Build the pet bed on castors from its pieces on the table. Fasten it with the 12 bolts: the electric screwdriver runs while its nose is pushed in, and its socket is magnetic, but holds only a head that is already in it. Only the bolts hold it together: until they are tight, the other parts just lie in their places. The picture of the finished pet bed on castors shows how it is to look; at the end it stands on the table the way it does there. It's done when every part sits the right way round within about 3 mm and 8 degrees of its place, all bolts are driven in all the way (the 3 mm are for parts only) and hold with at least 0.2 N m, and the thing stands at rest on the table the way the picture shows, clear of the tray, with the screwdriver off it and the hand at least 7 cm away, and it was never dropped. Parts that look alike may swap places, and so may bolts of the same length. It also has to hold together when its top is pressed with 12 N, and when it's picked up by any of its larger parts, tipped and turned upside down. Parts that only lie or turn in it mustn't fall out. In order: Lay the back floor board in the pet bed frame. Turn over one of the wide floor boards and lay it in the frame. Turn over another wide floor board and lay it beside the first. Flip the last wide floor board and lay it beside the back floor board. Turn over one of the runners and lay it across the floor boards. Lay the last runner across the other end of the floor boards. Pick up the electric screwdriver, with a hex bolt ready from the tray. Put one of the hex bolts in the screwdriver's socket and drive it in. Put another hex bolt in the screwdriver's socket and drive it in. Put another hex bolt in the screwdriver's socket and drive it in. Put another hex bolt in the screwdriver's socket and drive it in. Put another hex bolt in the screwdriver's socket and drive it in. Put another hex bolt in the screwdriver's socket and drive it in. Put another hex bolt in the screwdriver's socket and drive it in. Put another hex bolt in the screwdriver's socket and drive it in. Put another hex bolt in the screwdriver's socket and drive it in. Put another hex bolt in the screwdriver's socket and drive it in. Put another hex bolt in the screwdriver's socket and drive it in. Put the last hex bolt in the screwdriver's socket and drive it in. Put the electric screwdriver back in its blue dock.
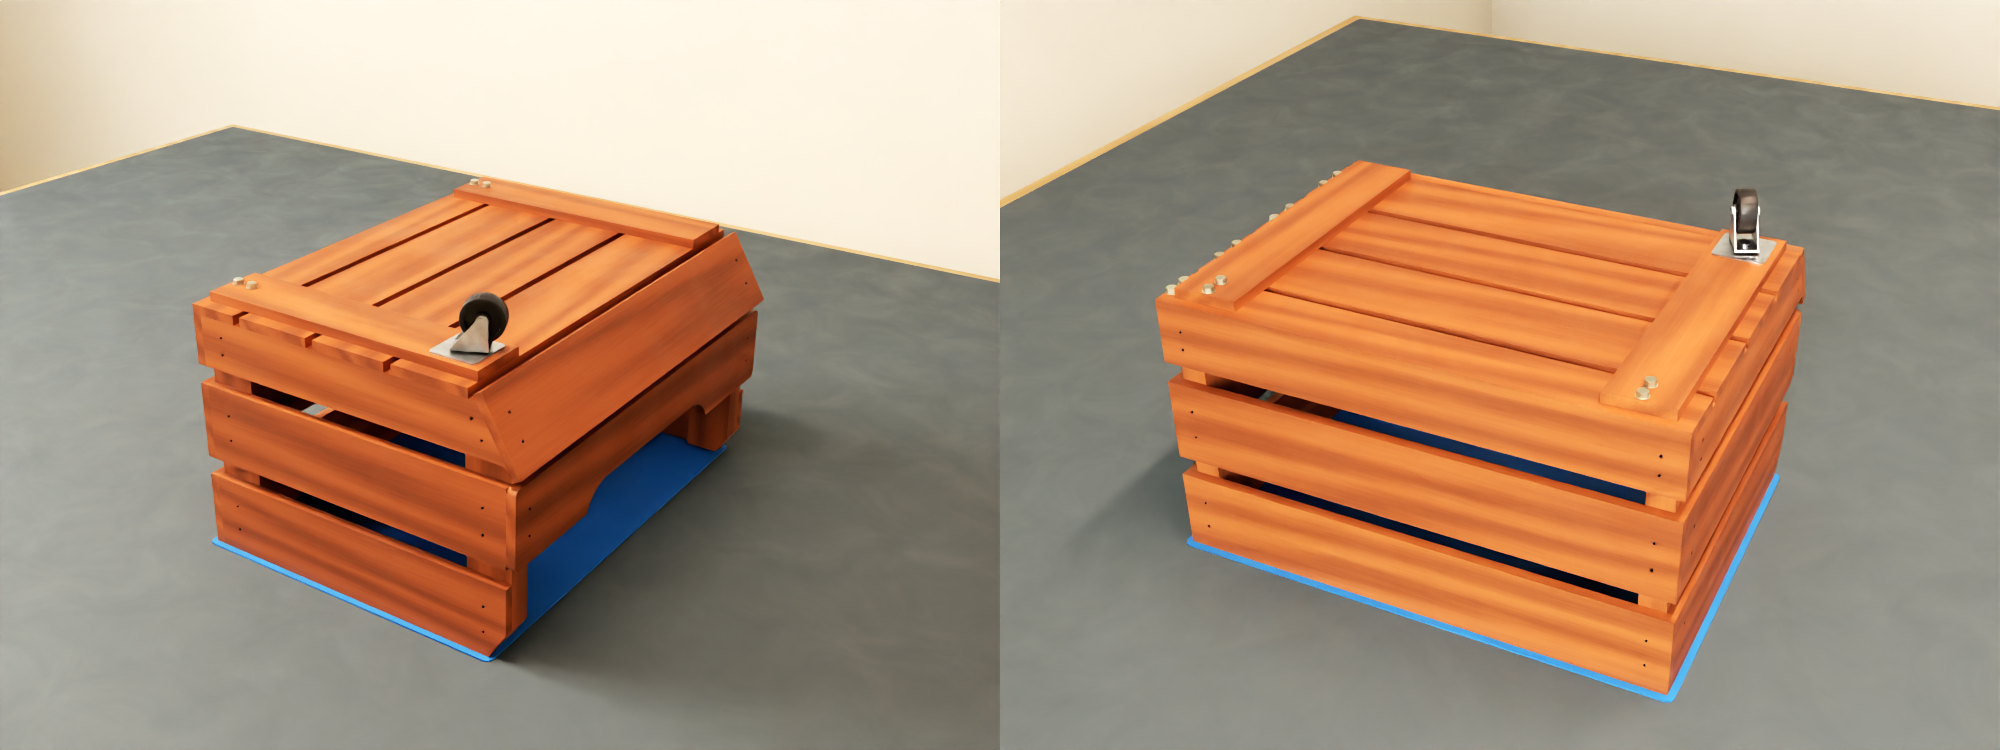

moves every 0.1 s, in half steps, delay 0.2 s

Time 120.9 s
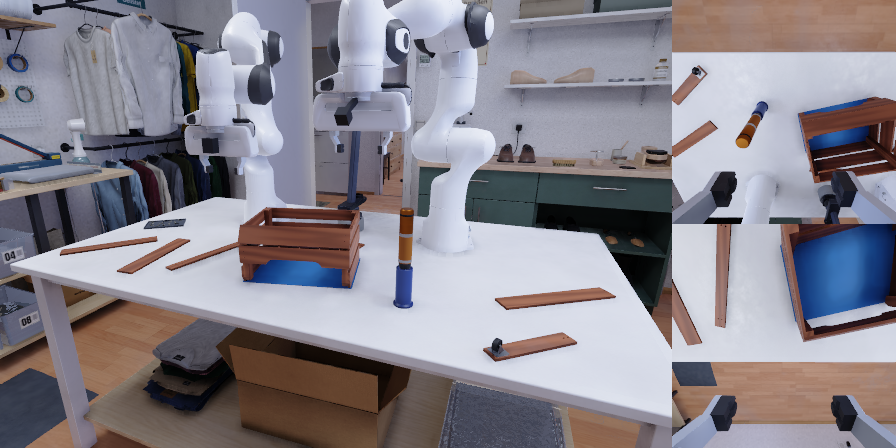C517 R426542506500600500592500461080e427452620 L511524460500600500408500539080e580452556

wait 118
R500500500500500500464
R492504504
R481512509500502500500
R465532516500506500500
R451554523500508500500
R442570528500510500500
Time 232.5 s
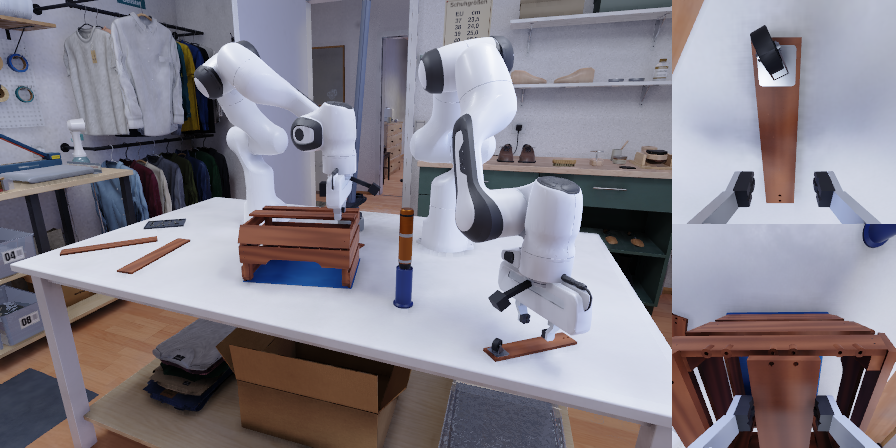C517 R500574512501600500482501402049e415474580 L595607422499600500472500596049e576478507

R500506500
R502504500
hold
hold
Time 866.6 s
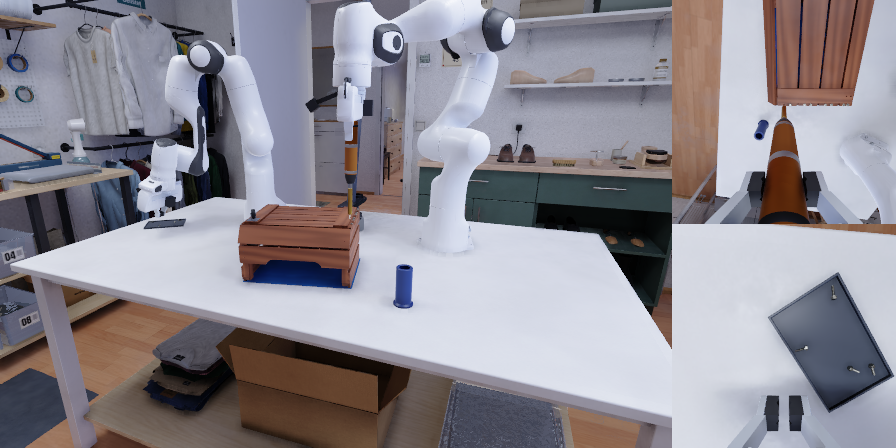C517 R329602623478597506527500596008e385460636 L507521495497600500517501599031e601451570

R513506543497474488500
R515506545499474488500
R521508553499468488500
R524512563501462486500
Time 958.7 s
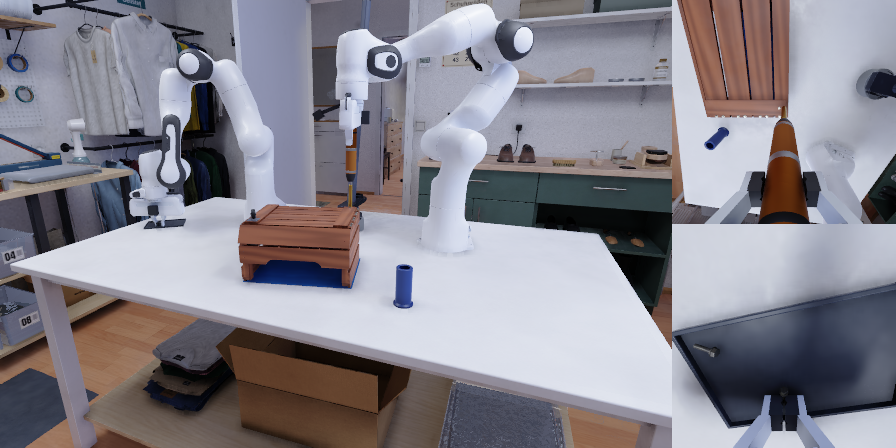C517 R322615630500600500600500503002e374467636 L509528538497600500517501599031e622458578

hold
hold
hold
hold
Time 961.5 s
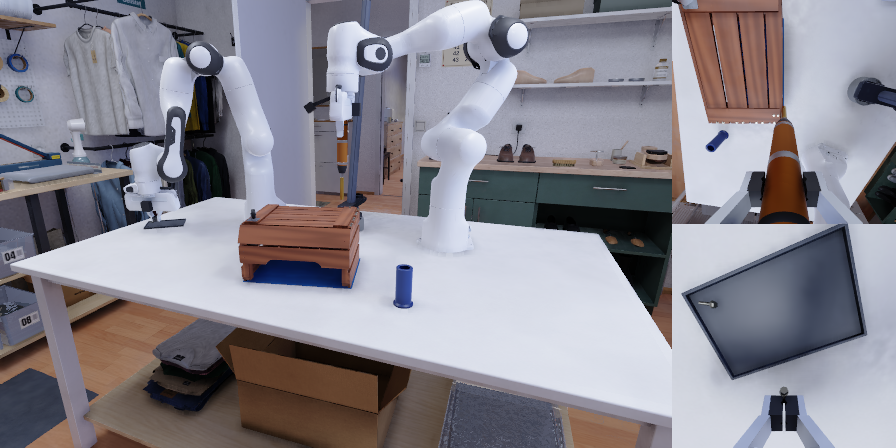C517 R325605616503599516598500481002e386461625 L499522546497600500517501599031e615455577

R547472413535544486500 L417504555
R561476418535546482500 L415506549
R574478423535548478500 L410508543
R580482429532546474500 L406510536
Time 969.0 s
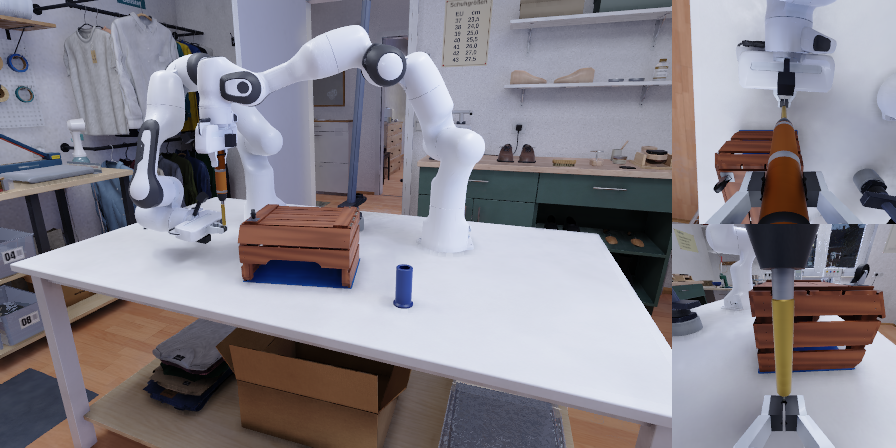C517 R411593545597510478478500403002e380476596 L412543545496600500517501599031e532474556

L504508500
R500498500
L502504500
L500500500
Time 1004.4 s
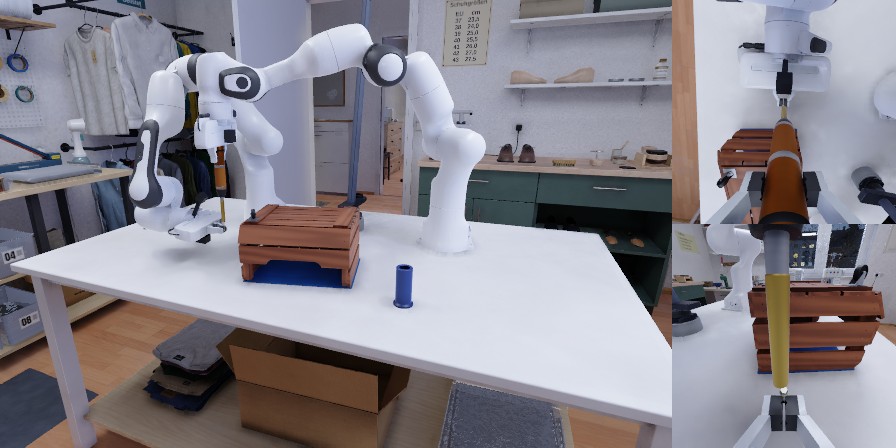C517 R411593545597511478478500402002e382475596 L411540545497600500517500599031e532475555

L500508498
L500510498
L502512500
R502498500498500494500 L502514500
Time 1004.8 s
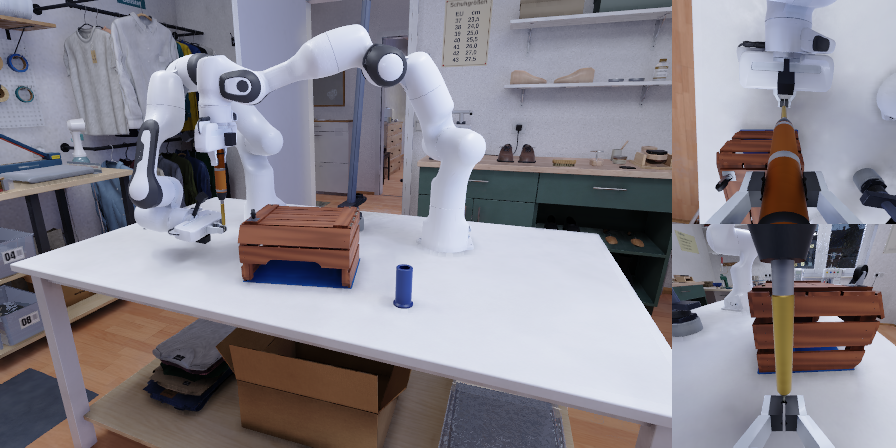C517 R411593545597511478478500402002e381475596 L411542545497600500517500599031e532475555

R502496500497500490500 L502516500
R502496500497500488500 L502512498
R500496500497500490505 L504508498
hold
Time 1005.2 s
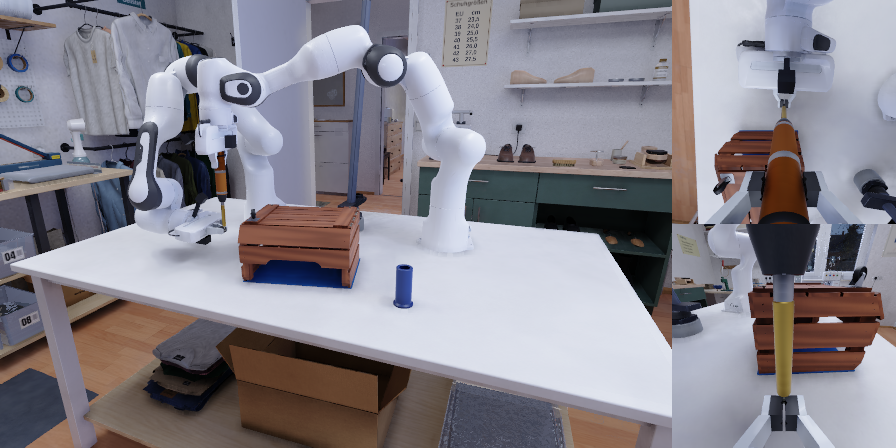C517 R411593545597507478478500403002e379478595 L412544545496600501517500599031e532475555

L502506500
L502502500
L500500500
L498500500
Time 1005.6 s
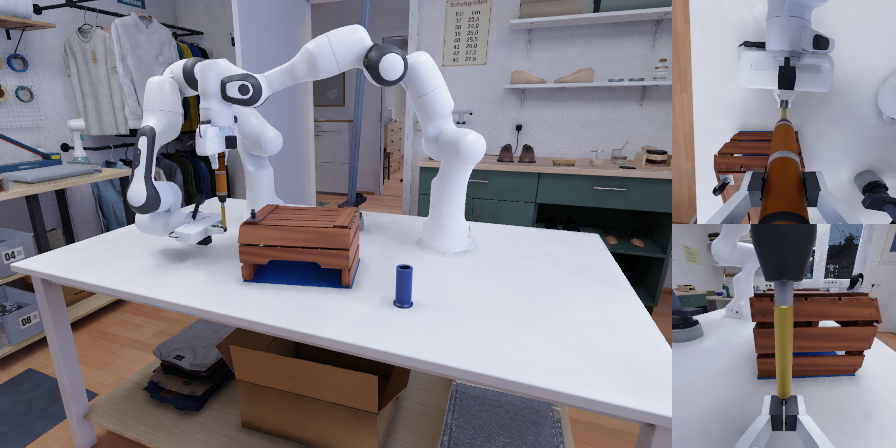C517 R412593545597504478478500402002e379479595 L412544545496600501517500599031e532474554

R500498500 L498500500
hold
L500500500
hold
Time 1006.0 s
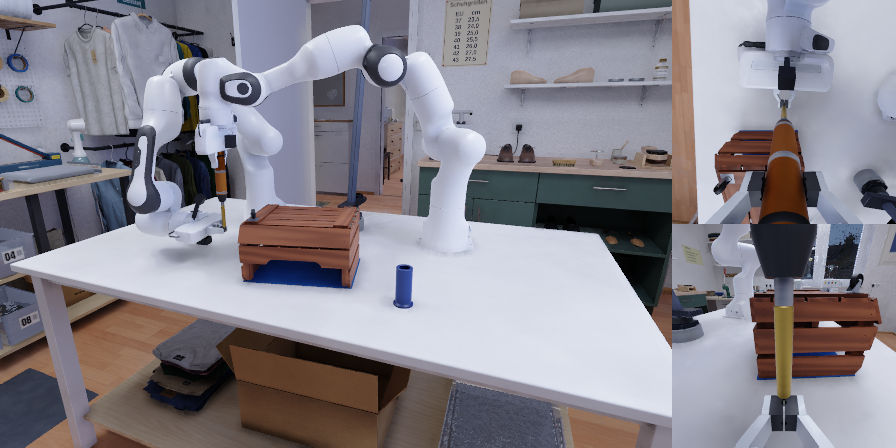C517 R412592545597504478478500403002e379478595 L412543545497600501517500599031e532475555

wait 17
R500498500500500500516
R500500500
hold
hold
hold
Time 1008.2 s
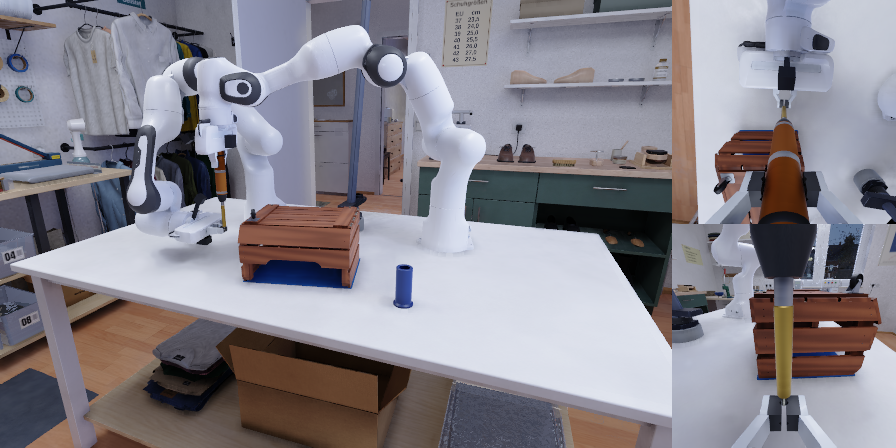C517 R412592545597504478478500403017e379478595 L412544545497600501517500599031e532475554

L500488500
L500480500
R494498502 L502468502
R484498505 L508460504
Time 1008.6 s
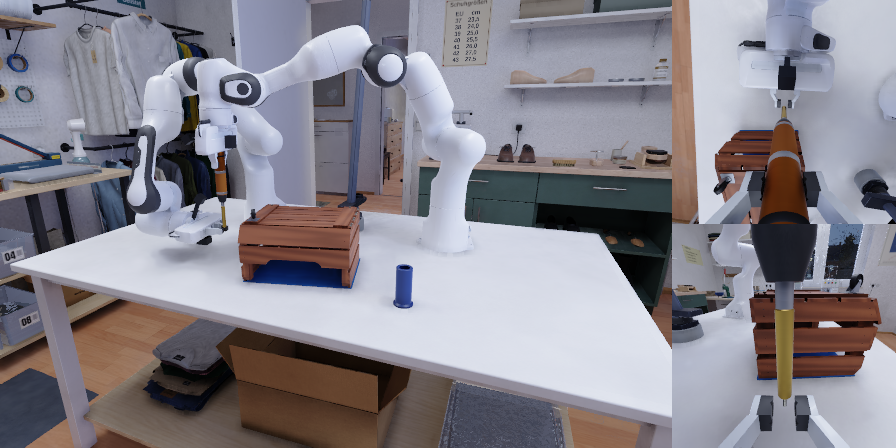C517 R412592545597504478478500402018e379478595 L412543545497600500517500599031e532475555

R468494508 L525446509
R457492511 L545436515
R439486514 L561430520
R423482519 L569432518
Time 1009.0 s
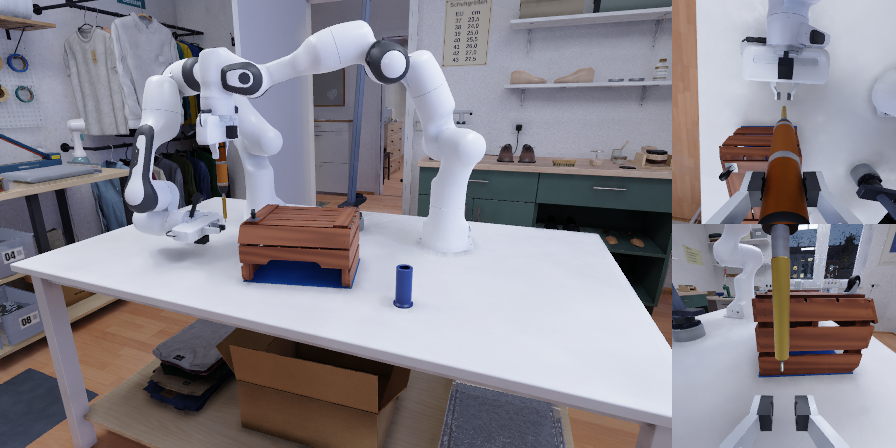C517 R407592546597504478478500403018e377478596 L415534546496600500517500599031e538469556

R415482521 L577440509
R417484519 L584450501
R435490514 L590468497
R455498511 L590484497
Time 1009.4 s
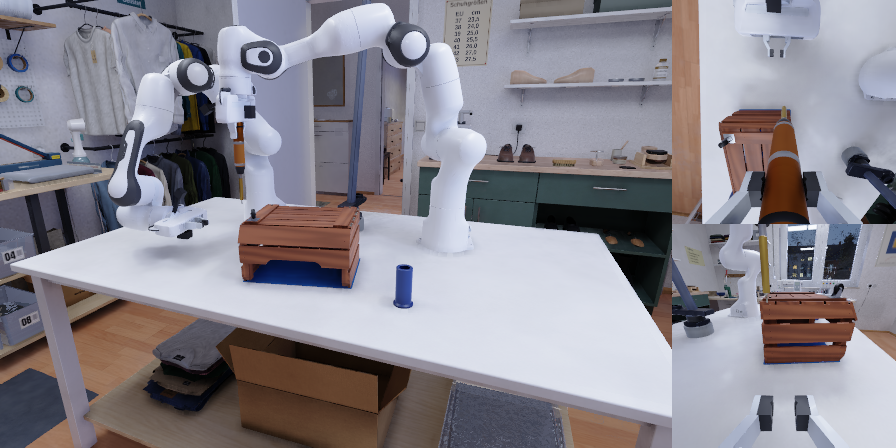C517 R391588550597504478478500403018e373479600 L431521549496600500517501599031e554458560

R478504505 L574498496
R492502502 L548506497
L524508499
R500500500
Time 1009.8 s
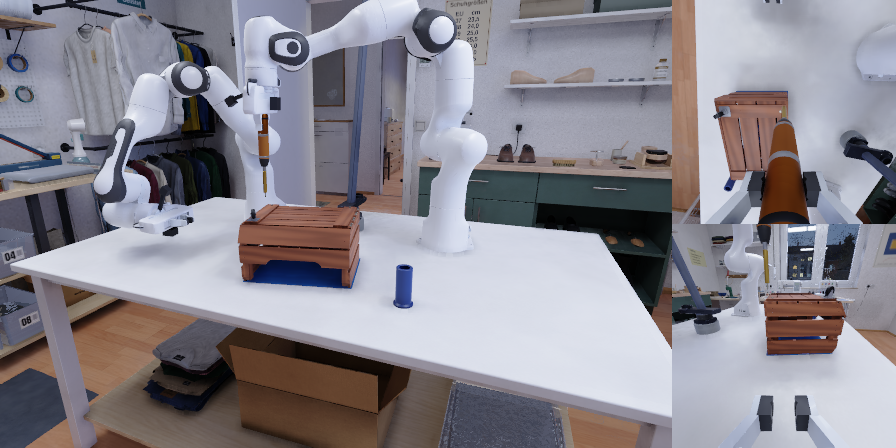C517 R382588552597504478478500403018e371480601 L447518548496600500517500599031e569453564

L502498500
hold
hold
hold
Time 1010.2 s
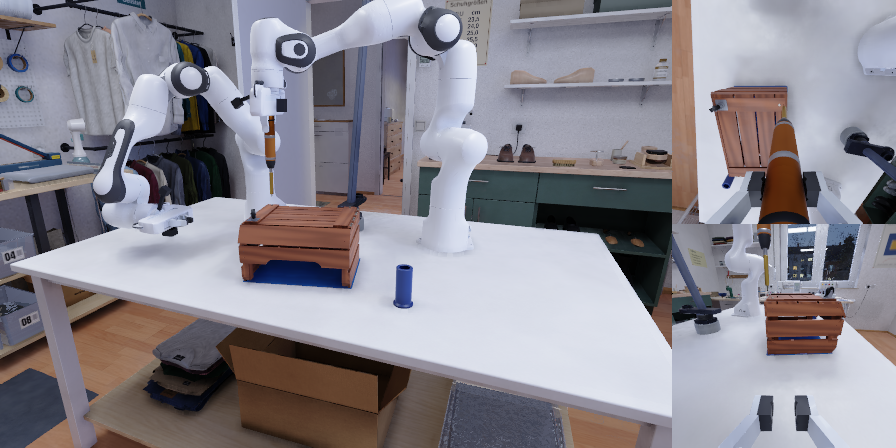C517 R382587552597504478478500402018e371480601 L450519548497600500517500599031e569453564

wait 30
L500500500
L500506498
L502512496
L504514496
L502512498
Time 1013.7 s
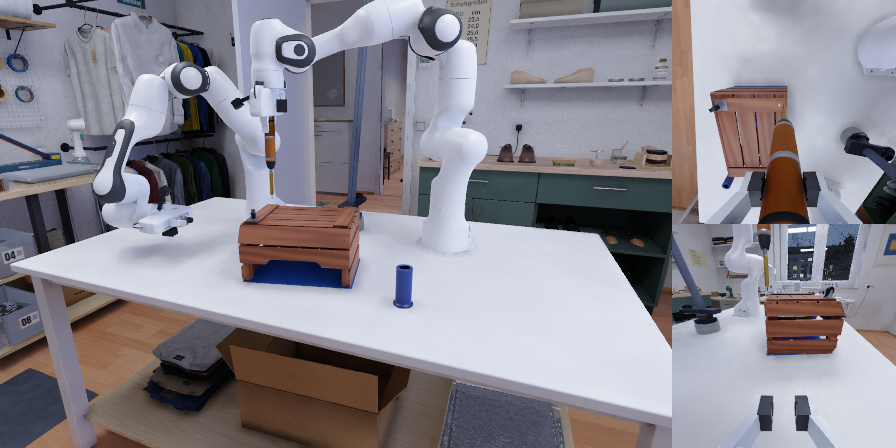C517 R382587552597504478478500403018e371480601 L449520548497600500517500599031e569453564

L500508500
L500508500
L500506500
L500504500
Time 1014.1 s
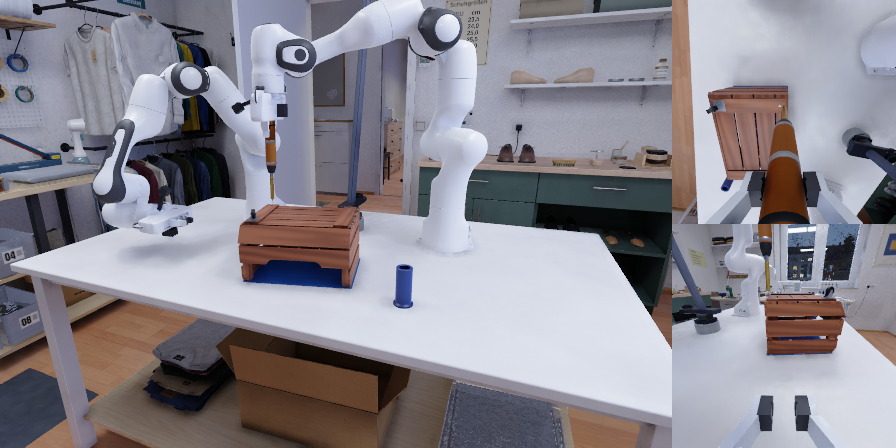C517 R382587552597504478478500403018e371480601 L450523548497600500517500599031e569453564

L500502500
L500502500
L500502500
L500502500
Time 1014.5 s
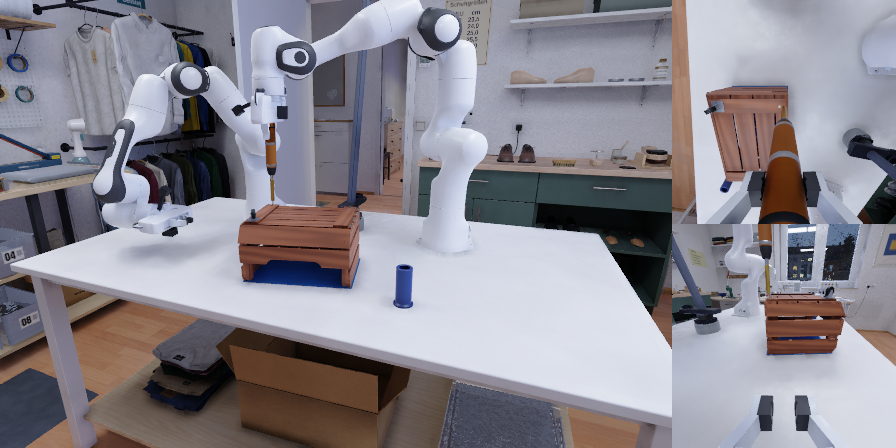C517 R382587552597504478478500403018e371480601 L450524548497600500517500599031e569453564

hold
hold
hold
hold
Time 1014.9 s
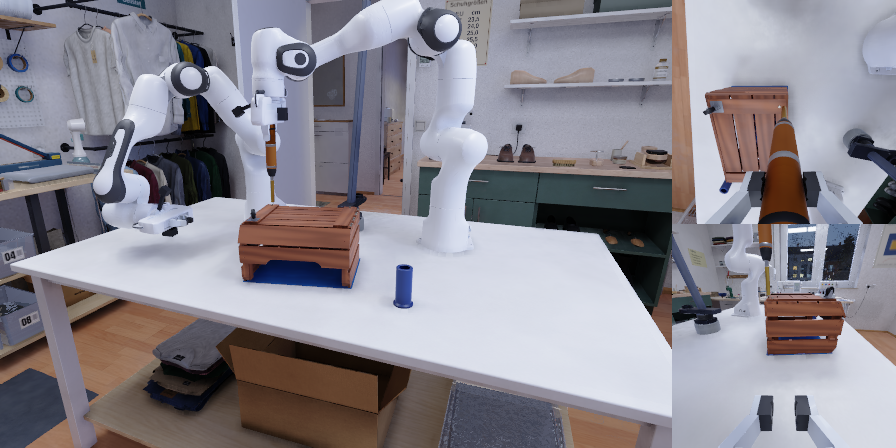C517 R382587552597504478478500403018e371480601 L450525548497600500517500599031e569453564

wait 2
L500502500
L500506500
L500508500
L500508500
L500510500
L502512500
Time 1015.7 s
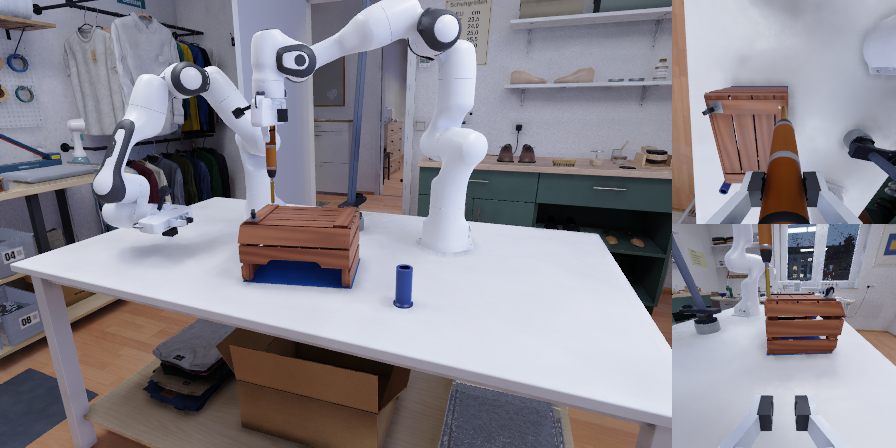C517 R382587552597504478478500403018e371480601 L450526548497600500517500599031e568453564

hold
hold
hold
L500510500
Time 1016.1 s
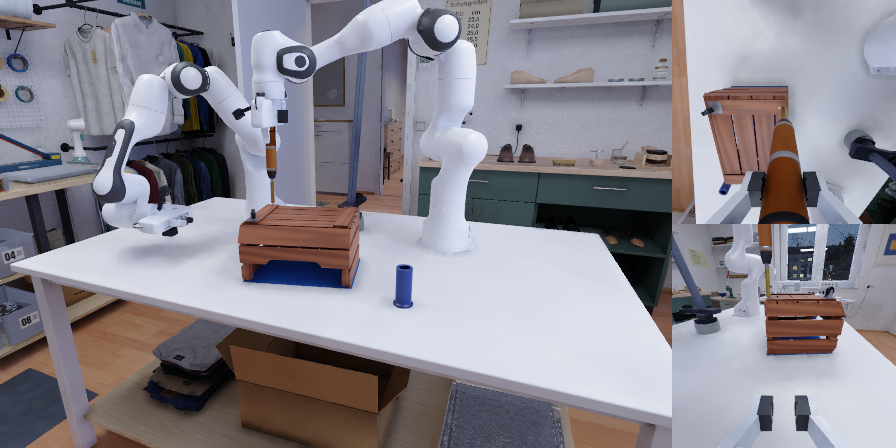C517 R382587552597504478478500403018e371480601 L450526548497600500517500599031e569453564

hold
hold
hold
hold
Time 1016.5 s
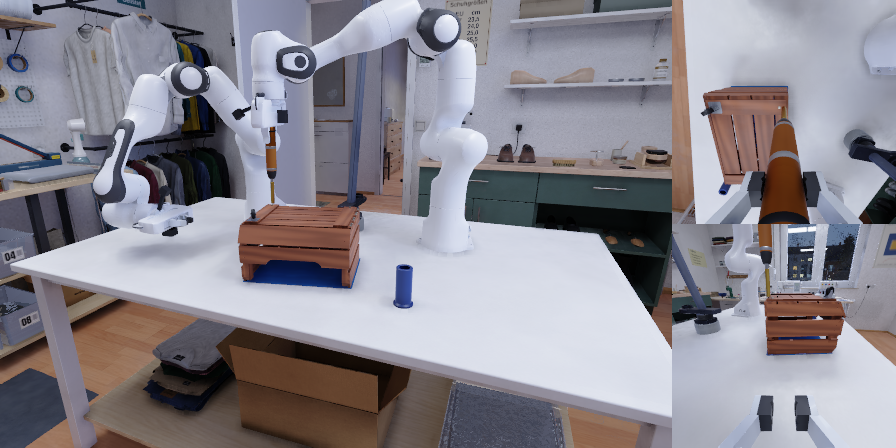C517 R382587552597504478478500403018e371480601 L450527548497600500517500599031e568453564

hold
hold
hold
L500510500
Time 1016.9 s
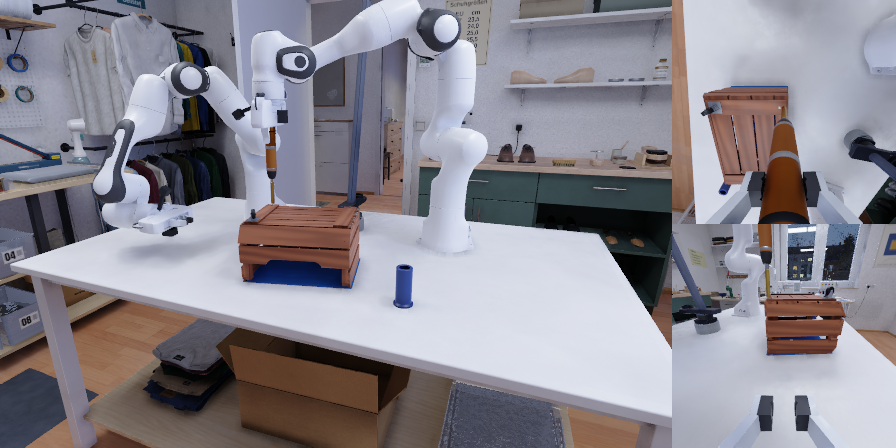C517 R382587552597504478478500403018e371480601 L450527548497600500517500599031e568453564

hold
hold
hold
hold
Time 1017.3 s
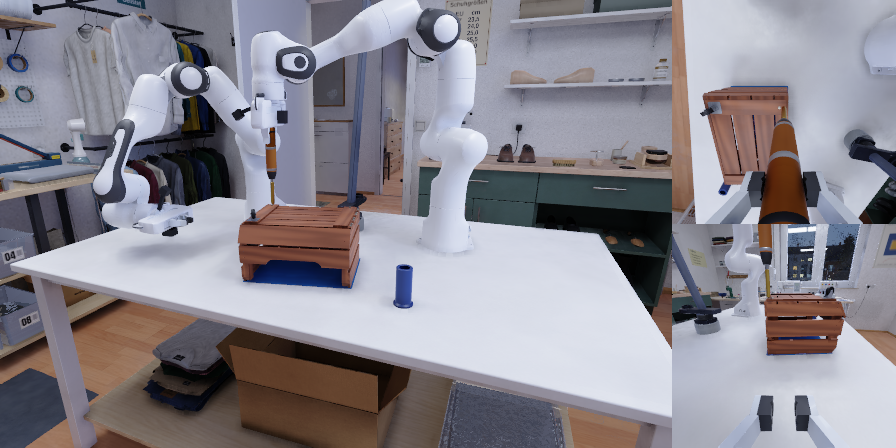C517 R382587552597504478478500403018e371480601 L450527548497600500517500599031e568453564

hold
L502508500
hold
hold
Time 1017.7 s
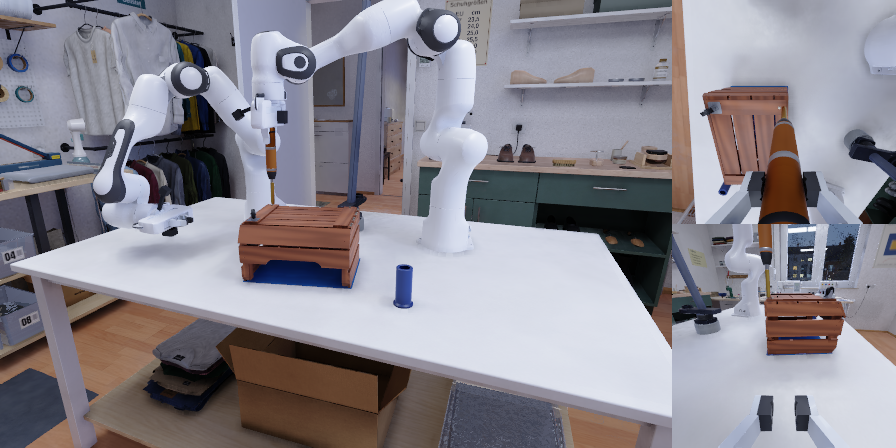C517 R382587552597504478478500403018e371480601 L450527548497600500517500599031e568453564

L500510500
hold
hold
hold
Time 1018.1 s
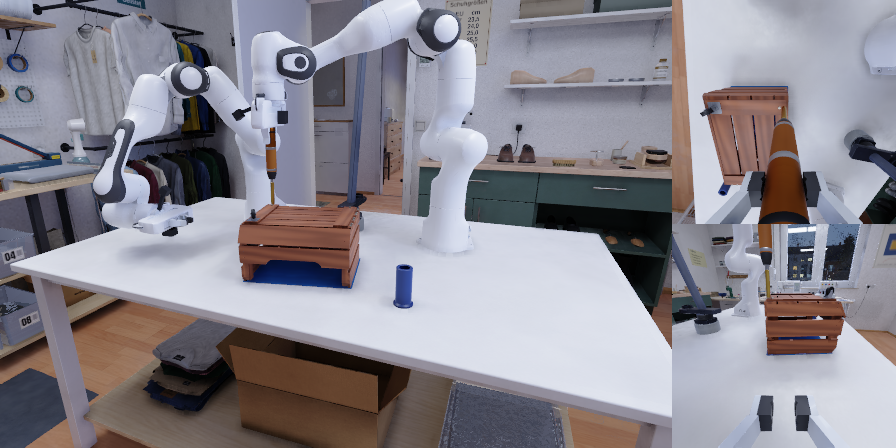C517 R382587552597504478478500403018e371480601 L450527548497600500517500599031e568453564

hold
hold
hold
hold
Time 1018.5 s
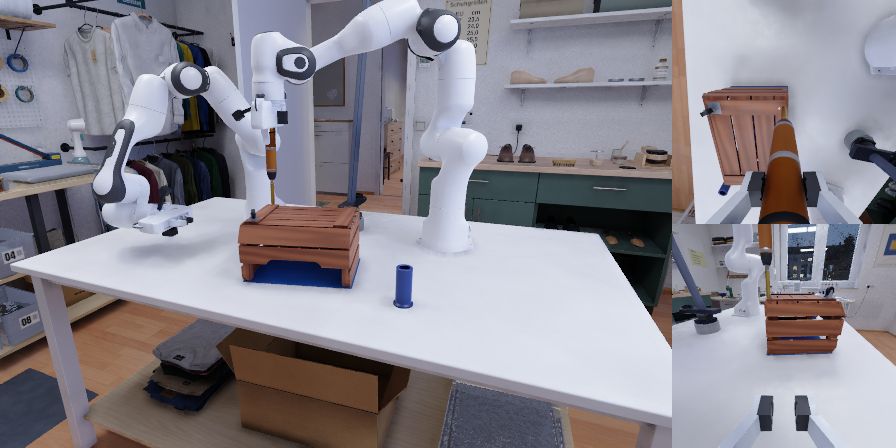C517 R382587552597504478478500403018e371480601 L450527548497600500517500599031e568453564

hold
L500510500
hold
hold
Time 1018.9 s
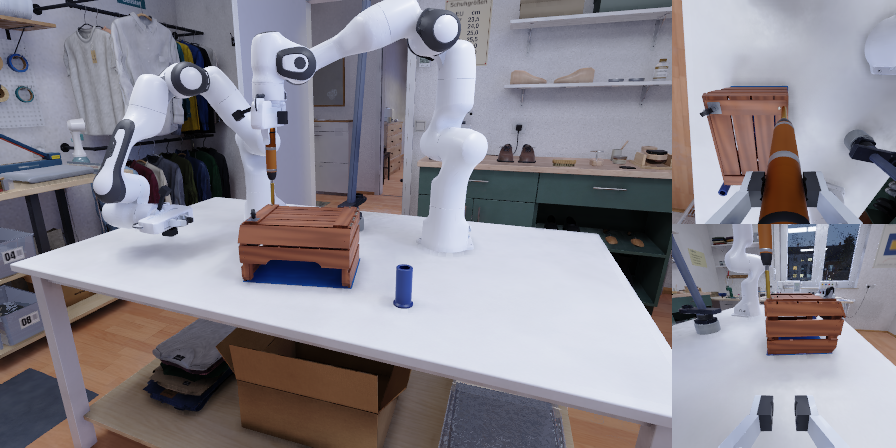C517 R382587552597504478478500403018e371480601 L450527548497600500517500599031e568453564

hold
hold
hold
hold
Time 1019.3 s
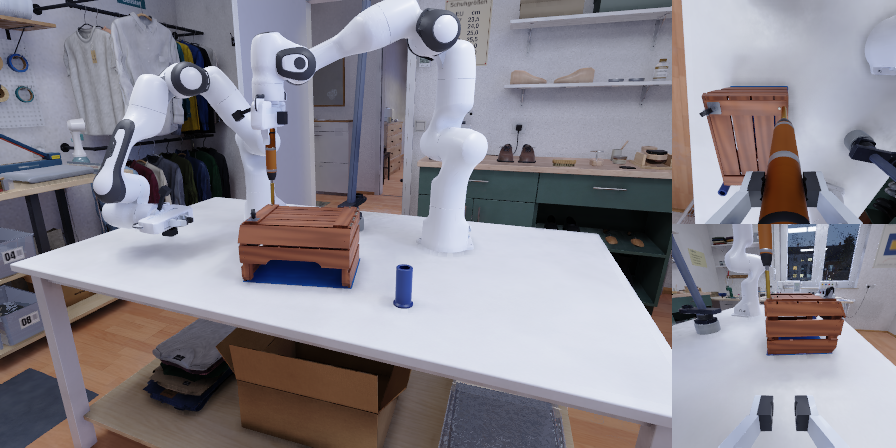C517 R382587552597504478478500403018e371480601 L450528548497600500517500599031e568453564

hold
hold
hold
hold
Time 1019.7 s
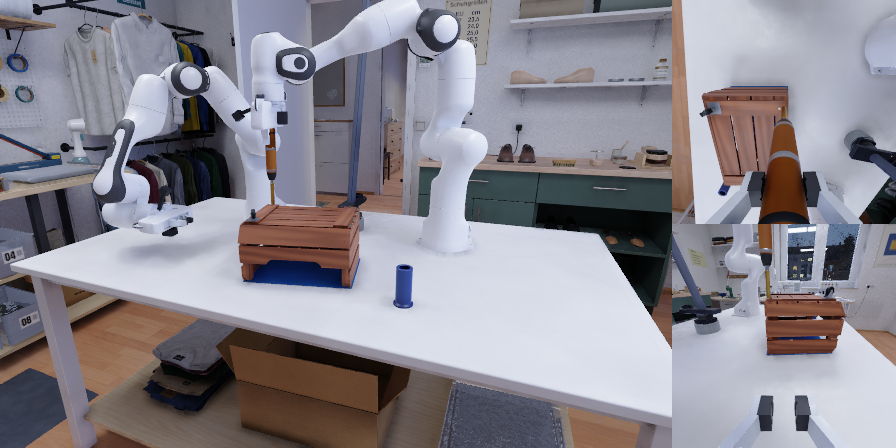C517 R382587552597504478478500403018e371480601 L450528548497600500517500599031e568453564

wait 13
L502500500
L502490500
L508480498
L515468491
L538462474
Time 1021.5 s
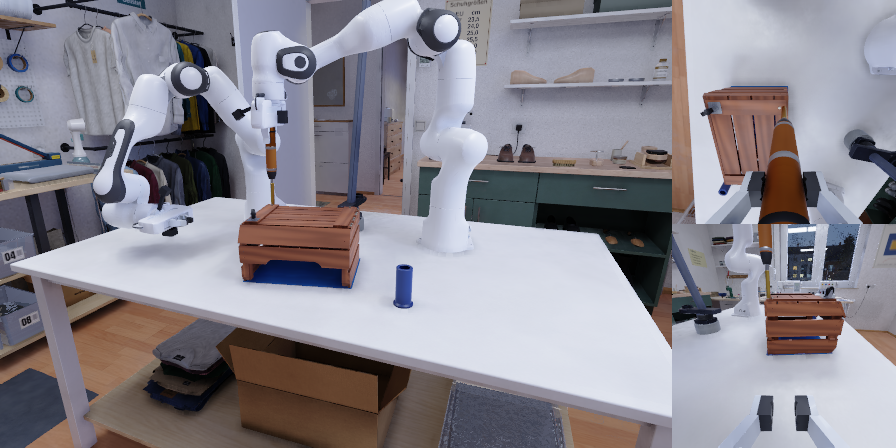C517 R382588552597504478478500403018e371480601 L450527547496600500517500599031e569453564

L561468456
L579470443
L583474441e567492510
L585480441
